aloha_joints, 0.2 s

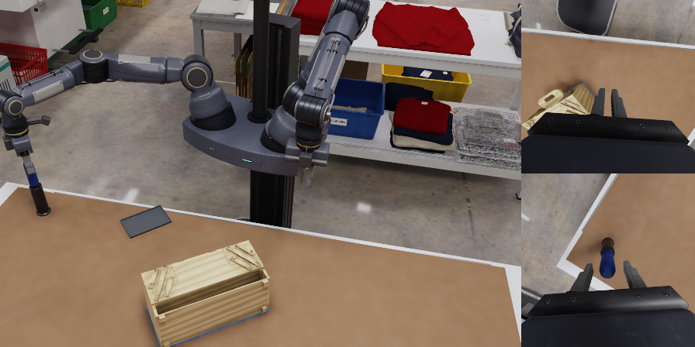R joints 52 67 72 47 -81 91 24, 563 -523 203, 0 0 -100, 54 84 0, 56. L joints -8 3 -23 116 -21 58 11, 345 330 312, 0 -1 -100, -26 97 -1, 11. Torso joints 592. Base. Camera 1377 706 1186, -71 -35 -62, -46 89 2
[-0.139, 0.052, -0.397, 2.025, -0.370, 1.011, 0.196, 0.10, 0.903, 1.165, 1.253, 0.818, -1.412, 1.580, 0.420, 0.51, 0.592, 0.000, 0.000, 0.000]

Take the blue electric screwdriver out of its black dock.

[-0.140, 0.051, -0.397, 2.024, -0.370, 1.012, 0.197, 0.10, 0.918, 1.200, 1.231, 0.830, -1.417, 1.530, 0.428, 0.51, 0.591, 0.000, 0.000, 0.000]
